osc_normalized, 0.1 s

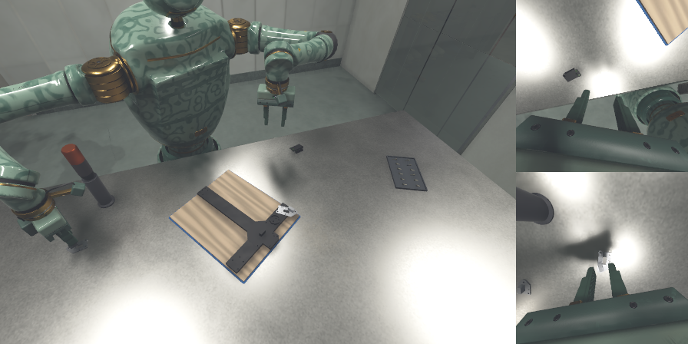R 359 -524 49, 0 0 -100, 100 9 0, 24. L 441 129 123, 0 0 -100, -77 -64 0, 44. Base. Camera 923 -397 643, -50 46 -73, 68 73 0

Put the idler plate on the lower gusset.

[-0.002, -0.003, -0.011, 0.000, 0.000, 0.000, 0.57, 0.000, 0.000, 0.000, 0.000, 0.000, 0.000, 0.20, 0.000, 0.000, 0.000]
